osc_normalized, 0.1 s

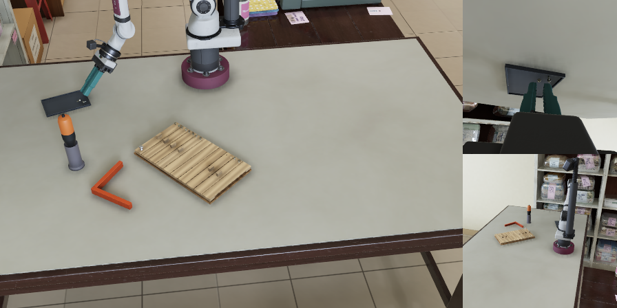R 88 -412 35, 34 -62 -71, 88 48 0, 10. Camera 1654 -99 1130, -73 8 -67, 12 99 -1

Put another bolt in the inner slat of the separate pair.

[0.001, -0.014, -0.006, 0.000, 0.000, 0.028, 0.75]
